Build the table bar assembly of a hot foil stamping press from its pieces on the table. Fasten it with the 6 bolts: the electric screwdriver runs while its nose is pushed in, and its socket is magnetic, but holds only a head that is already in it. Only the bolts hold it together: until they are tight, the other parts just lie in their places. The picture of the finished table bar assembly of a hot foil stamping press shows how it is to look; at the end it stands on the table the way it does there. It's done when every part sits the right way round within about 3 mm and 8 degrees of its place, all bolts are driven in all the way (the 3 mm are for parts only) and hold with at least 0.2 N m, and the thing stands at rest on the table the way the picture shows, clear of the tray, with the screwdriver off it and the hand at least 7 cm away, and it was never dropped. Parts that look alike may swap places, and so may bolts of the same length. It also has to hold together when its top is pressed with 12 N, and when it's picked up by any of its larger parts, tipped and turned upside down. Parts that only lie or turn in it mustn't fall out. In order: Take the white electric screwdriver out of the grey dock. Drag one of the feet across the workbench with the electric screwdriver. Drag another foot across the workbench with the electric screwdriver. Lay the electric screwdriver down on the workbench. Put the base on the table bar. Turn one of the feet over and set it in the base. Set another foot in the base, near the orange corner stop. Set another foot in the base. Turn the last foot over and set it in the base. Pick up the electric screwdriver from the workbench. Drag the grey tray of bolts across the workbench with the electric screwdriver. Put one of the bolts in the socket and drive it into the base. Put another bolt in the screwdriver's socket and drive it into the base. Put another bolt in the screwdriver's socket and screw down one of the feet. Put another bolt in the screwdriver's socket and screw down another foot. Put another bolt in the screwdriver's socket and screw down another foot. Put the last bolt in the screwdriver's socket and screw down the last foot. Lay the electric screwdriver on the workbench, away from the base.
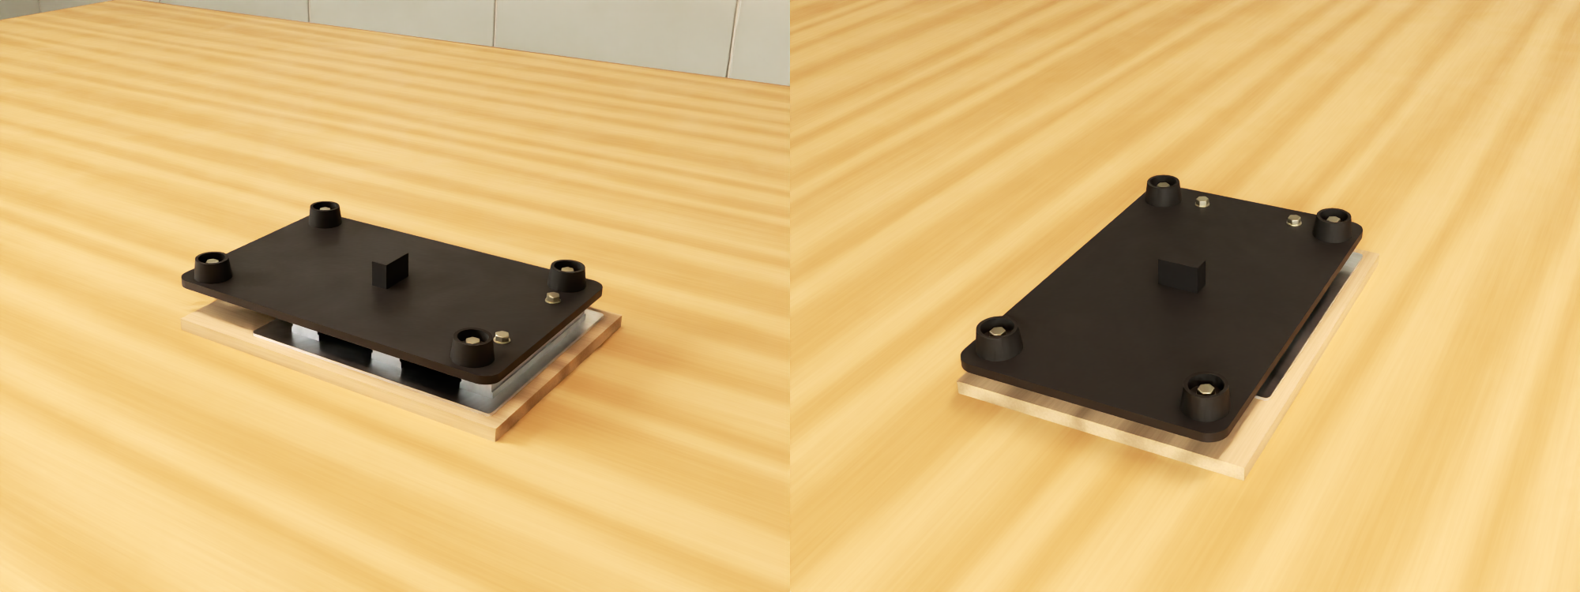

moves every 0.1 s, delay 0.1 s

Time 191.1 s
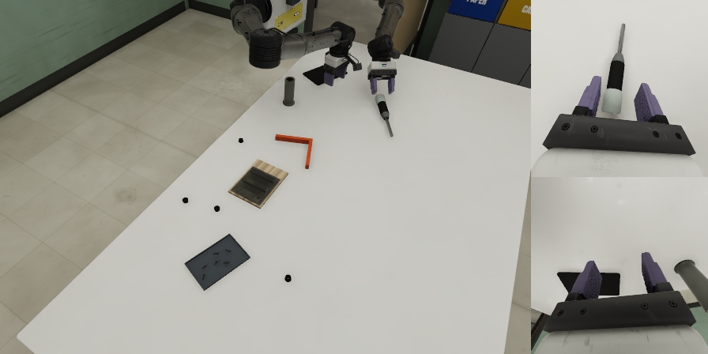C548 R571693561500600499427500431055e507635512 L616695538500557418400500499054e640649651

R500501552500508500487
R500502552500507500500e540494515
R499503550501507500489
R498505545501507500500
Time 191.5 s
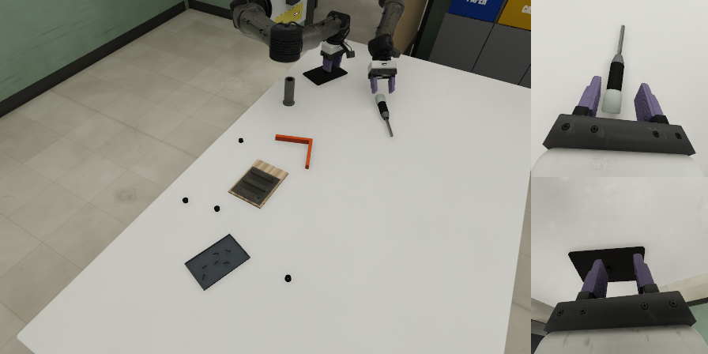C548 R572694583501600499420500440034e524633518 L616695538500557418400500499054e640649651

R498509537501507500500
R499516522
R499522507500502500500
R499519500
